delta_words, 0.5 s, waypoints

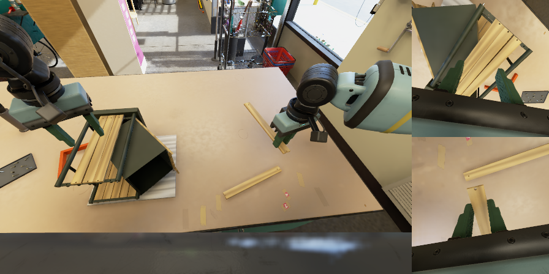R 241 411 301, 0 100 0, -93 0 -36, 25. L -298 306 243, 0 100 0, -87 0 -49, 56. Base. Head 0 52. Camera 575, 0 79 62, 100 0 0

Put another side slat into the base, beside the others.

R left 175 up 95 near 27 ccw 1 close 10 L right 0 B500500500
